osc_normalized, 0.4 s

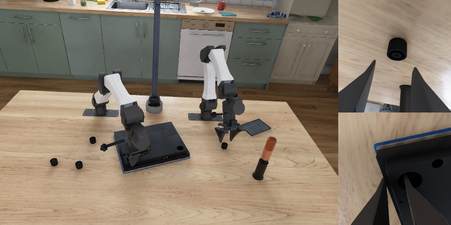R 465 -76 43, -5 16 -99, -94 -34 0, 26. L 306 363 52, 45 12 -88, -25 97 0, 52. Camera 1206 47 850, -81 3 -58, 0 100 5

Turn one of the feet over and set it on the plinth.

[0.000, 0.000, 0.000, 0.000, 0.000, 0.000, 0.31, 0.001, 0.000, -0.020, 0.000, 0.000, 0.000, -0.40]
